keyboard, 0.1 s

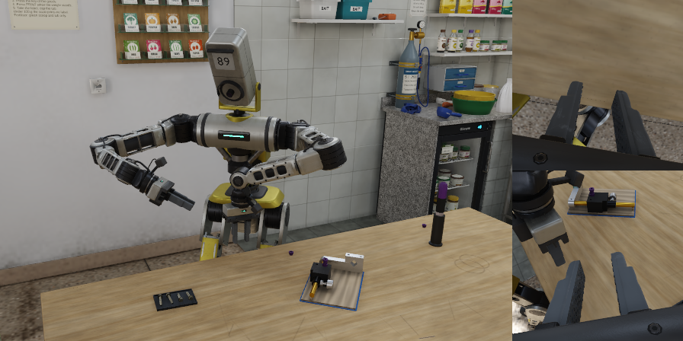R -196 546 1386, 89 45 -10, -4 -14 -99, 27. L -42 694 1465, -1 100 0, -92 0 -40, 30. Base. Camera 779, 0 30 95, 100 -1 0

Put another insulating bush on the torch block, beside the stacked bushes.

B 0 0 3.6
